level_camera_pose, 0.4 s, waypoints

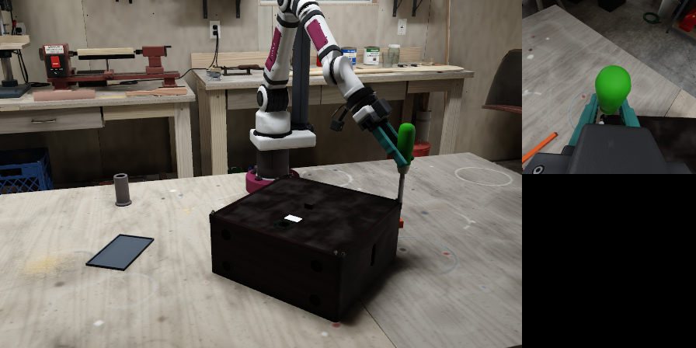R 307 314 956, 56 71 -43, -61 0 -79, 29. Camera 553, 0 34 94, 100 0 0
R577578489556571457439500421029

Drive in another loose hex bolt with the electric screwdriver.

R577577489555571457439500421000
